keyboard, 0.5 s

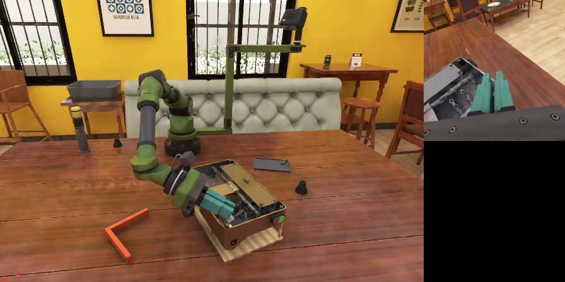R 41 388 468, 89 38 -25, -27 0 -96, 8. Camera 535, 0 42 91, 100 -1 0

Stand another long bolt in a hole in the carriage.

> a1 f8 w1 x8
